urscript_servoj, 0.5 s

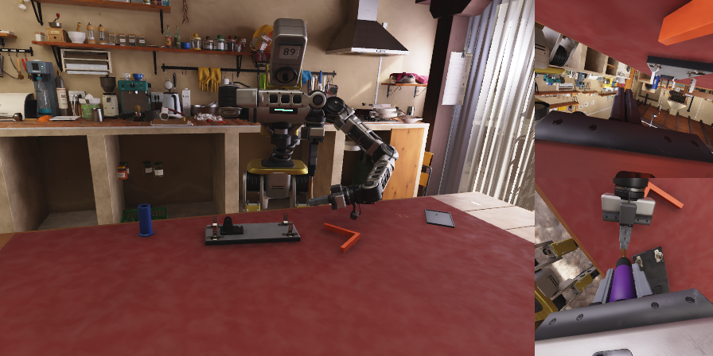R joints 101 0 -90 87 -79 91 -2, 381 82 1004, 0 0 -100, 100 -2 0, 30. L joints 40 43 -60 82 131 -74 82, 384 92 849, -32 -90 -31, 94 -34 0, 1. Torso joints 398. Base. Camera 1499 -140 1274, -96 6 -29, 5 100 3
servoj([1.7597, 0.0085, -1.5733, 1.5155, -1.3861, 1.5804, -0.0384]) # right
rq_move(186) # right
servoj([0.6994, 0.7527, -1.0393, 1.4254, 2.2857, -1.2993, 1.4337]) # left
rq_move(252) # left
set_torso([0.398])
set_base([0.000, 0.000, 0.0000])

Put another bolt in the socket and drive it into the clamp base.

servoj([1.7965, 0.0066, -1.6179, 1.5121, -1.3436, 1.5430, 0.8439]) # right
rq_move(255) # right
servoj([0.6993, 0.7531, -1.0368, 1.4252, 2.2901, -1.3015, 1.4319]) # left
rq_move(255) # left
set_base([0.000, 0.000, -0.0003])
